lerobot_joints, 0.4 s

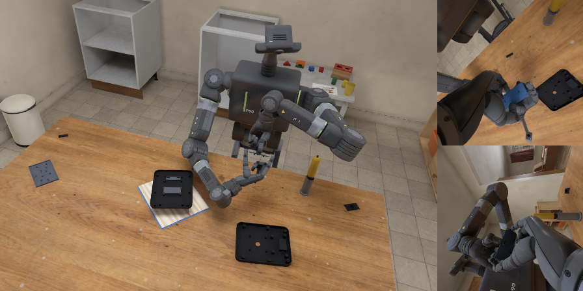R joints 42 6 -47 70 152 -92 43, 347 53 281, -70 1 72, -8 99 -9, 63, tips 15 -6 125, 16 99 126, 6 43 74, -10 40 66, -21 39 59. L joints 99 25 -72 126 96 -99 -75, 348 47 281, 72 -6 -70, 70 12 71, 18, tips 17 -23 107, 17 -68 108, 7 -44 66, -10 -42 59, -22 -41 53. Torso joints 264. Base. Camera 1323 106 1126, -75 -17 -65, -27 96 7
{"right_j1.pos": 42.2, "right_j2.pos": 6.1, "right_j3.pos": -46.9, "right_j4.pos": 70.4, "right_j5.pos": 152.4, "right_j6.pos": -91.7, "right_j7.pos": 42.5, "right_grip.pos": 65, "right_thumb_x.pos": 15.3, "right_thumb_y.pos": -6.3, "right_thumb_z.pos": 124.5, "right_index_x.pos": 15.6, "right_index_y.pos": 99.4, "right_index_z.pos": 125.5, "right_middle_x.pos": 6.3, "right_middle_y.pos": 43.2, "right_middle_z.pos": 74.3, "right_ring_x.pos": -10.1, "right_ring_y.pos": 39.9, "right_ring_z.pos": 66.0, "right_little_x.pos": -21.4, "right_little_y.pos": 39.1, "right_little_z.pos": 59.5, "left_j1.pos": 99.1, "left_j2.pos": 25.3, "left_j3.pos": -71.5, "left_j4.pos": 126.1, "left_j5.pos": 96.2, "left_j6.pos": -98.7, "left_j7.pos": -75.3, "left_grip.pos": 19, "left_thumb_x.pos": 16.8, "left_thumb_y.pos": -23.0, "left_thumb_z.pos": 106.8, "left_index_x.pos": 17.4, "left_index_y.pos": -67.7, "left_index_z.pos": 108.4, "left_middle_x.pos": 6.6, "left_middle_y.pos": -43.9, "left_middle_z.pos": 66.0, "left_ring_x.pos": -10.4, "left_ring_y.pos": -41.7, "left_ring_z.pos": 58.5, "left_little_x.pos": -21.6, "left_little_y.pos": -40.9, "left_little_z.pos": 53.2, "t1.pos": 263.9, "forward.pos": 0.0, "left.pos": 0.0, "turn_left.pos": 0.0}

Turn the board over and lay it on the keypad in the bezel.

{"right_j1.pos": 42.2, "right_j2.pos": 6.1, "right_j3.pos": -46.9, "right_j4.pos": 70.4, "right_j5.pos": 152.4, "right_j6.pos": -91.7, "right_j7.pos": 42.5, "right_grip.pos": 65, "right_thumb_x.pos": 15.3, "right_thumb_y.pos": -6.7, "right_thumb_z.pos": 124.5, "right_index_x.pos": 15.6, "right_index_y.pos": 99.4, "right_index_z.pos": 125.5, "right_middle_x.pos": 6.3, "right_middle_y.pos": 43.2, "right_middle_z.pos": 74.4, "right_ring_x.pos": -10.1, "right_ring_y.pos": 39.9, "right_ring_z.pos": 66.2, "right_little_x.pos": -21.0, "right_little_y.pos": 39.0, "right_little_z.pos": 59.7, "left_j1.pos": 99.1, "left_j2.pos": 25.3, "left_j3.pos": -71.5, "left_j4.pos": 126.1, "left_j5.pos": 96.3, "left_j6.pos": -98.7, "left_j7.pos": -75.2, "left_grip.pos": 15, "left_thumb_x.pos": 16.5, "left_thumb_y.pos": -24.9, "left_thumb_z.pos": 105.4, "left_index_x.pos": 17.2, "left_index_y.pos": -63.9, "left_index_z.pos": 106.3, "left_middle_x.pos": 6.6, "left_middle_y.pos": -43.9, "left_middle_z.pos": 66.4, "left_ring_x.pos": -10.1, "left_ring_y.pos": -41.7, "left_ring_z.pos": 58.5, "left_little_x.pos": -21.1, "left_little_y.pos": -40.8, "left_little_z.pos": 53.2, "t1.pos": 263.9, "forward.pos": 0.0, "left.pos": 0.1, "turn_left.pos": 0.0}
